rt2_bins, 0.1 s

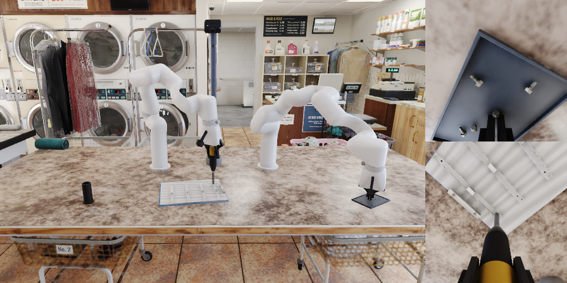R 338 -6 187, -11 8 -99, -57 -82 0, 36. L 501 723 31, -23 14 -96, -52 -86 0, 2. Camera 1715 -6 627, -96 0 -27, 0 100 0

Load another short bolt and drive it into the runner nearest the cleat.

0 128 128 131 128 128 128 252 128 128 128 128 128 128 255
